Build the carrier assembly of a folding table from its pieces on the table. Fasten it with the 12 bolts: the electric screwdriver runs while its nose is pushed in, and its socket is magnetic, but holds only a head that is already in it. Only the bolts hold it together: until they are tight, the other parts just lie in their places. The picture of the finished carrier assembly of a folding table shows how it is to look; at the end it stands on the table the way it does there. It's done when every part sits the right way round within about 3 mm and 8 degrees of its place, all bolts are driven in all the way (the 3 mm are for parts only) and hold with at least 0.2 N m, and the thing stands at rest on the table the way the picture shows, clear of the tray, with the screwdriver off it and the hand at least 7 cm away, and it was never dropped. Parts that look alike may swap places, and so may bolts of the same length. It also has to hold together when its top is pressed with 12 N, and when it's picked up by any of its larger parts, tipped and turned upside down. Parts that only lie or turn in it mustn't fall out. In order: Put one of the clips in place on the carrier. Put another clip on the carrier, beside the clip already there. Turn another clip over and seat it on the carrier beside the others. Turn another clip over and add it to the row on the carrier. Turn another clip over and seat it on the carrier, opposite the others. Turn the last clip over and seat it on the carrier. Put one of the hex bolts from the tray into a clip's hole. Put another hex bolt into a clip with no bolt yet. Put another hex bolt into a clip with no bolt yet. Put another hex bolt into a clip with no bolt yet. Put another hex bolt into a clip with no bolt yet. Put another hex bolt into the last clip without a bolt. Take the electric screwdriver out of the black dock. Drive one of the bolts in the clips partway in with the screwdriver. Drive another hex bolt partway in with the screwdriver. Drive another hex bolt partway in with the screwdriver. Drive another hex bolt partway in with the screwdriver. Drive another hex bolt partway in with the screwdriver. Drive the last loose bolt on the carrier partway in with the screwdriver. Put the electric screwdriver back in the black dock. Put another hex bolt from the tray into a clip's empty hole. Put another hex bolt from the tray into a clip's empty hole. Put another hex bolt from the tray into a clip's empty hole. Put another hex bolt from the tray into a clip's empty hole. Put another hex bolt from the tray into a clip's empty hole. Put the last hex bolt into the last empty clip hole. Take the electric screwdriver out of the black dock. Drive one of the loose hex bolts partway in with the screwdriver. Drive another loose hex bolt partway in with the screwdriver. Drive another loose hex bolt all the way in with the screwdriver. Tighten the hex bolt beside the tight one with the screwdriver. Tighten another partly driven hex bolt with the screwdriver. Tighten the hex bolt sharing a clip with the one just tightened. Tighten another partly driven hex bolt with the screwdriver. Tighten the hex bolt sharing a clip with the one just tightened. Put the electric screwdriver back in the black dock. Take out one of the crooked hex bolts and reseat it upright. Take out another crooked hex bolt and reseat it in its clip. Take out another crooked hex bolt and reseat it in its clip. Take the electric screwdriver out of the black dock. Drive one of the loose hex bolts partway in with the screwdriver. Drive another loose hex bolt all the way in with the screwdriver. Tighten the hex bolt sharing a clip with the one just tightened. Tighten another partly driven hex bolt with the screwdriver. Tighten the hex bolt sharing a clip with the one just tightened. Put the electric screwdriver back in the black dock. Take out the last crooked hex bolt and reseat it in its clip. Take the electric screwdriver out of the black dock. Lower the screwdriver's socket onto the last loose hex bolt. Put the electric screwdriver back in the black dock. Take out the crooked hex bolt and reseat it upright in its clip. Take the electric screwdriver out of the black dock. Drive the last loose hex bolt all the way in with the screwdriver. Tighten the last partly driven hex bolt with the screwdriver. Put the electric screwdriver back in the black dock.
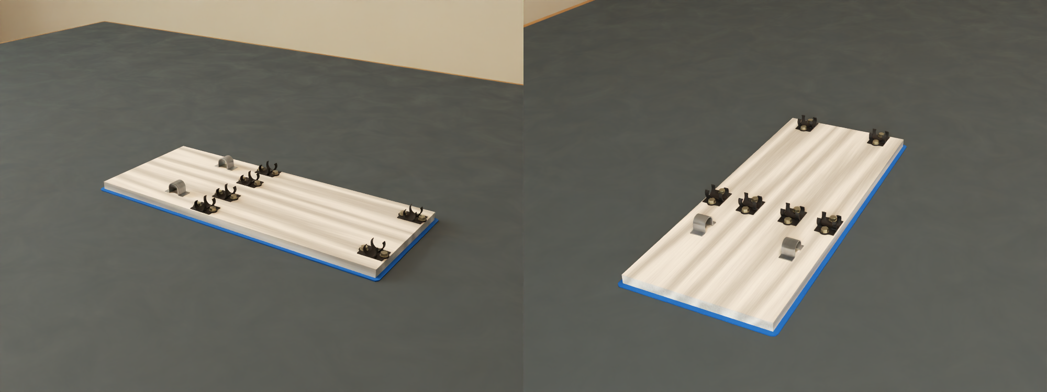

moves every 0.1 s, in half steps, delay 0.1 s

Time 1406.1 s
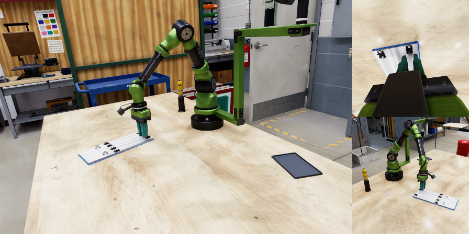C520 R451614509501600500564500423018e505501508

R500504500
hold
hold
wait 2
Re504504492
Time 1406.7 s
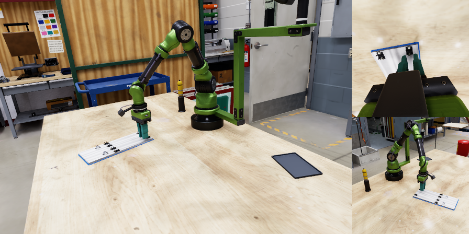C520 R451614509500600500564500423018e504501508

hold
hold
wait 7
R500502500
R500506500
